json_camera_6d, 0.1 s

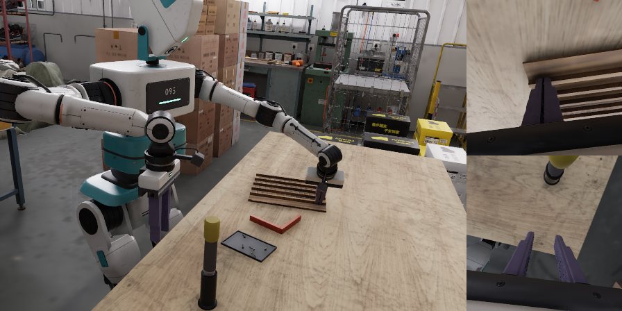R -176 180 924, -8 94 35, -23 32 -92, 38. L 326 166 1469, 3 64 77, -98 -13 14, 2. Base. Camera 678, 7 -94 -35
{"right": {"position": [-0.176, 0.180, 0.924], "rotation": [0.970, 0.150, -0.193, -0.232, 0.320, -0.918], "gripper": 0.038}, "left": {"position": [0.326, 0.166, 1.469], "rotation": [-0.190, 0.761, -0.620, -0.981, -0.128, 0.144], "gripper": 0.002}, "base": [0.000, 0.000, 0.000]}

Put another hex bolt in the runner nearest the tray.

{"right": {"position": [-0.176, 0.180, 0.924], "rotation": [0.970, 0.150, -0.193, -0.232, 0.320, -0.918], "gripper": 0.038}, "left": {"position": [0.325, 0.169, 1.469], "rotation": [-0.190, 0.761, -0.620, -0.981, -0.128, 0.144], "gripper": 0.000}, "base": [0.000, 0.000, 0.000]}
